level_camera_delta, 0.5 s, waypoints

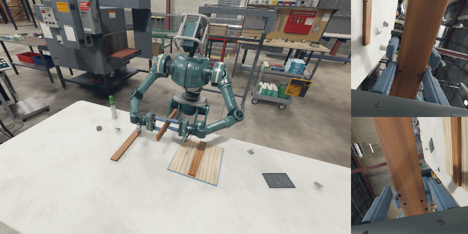R -40 635 831, 94 0 -34, 1 100 0, 64. L -16 636 851, -94 0 34, 0 -100 0, 46. Base. Camera 1595, 2 56 82, 100 -4 0

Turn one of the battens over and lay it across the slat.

R454502515501500504500 L517506488477503490490 B500500500
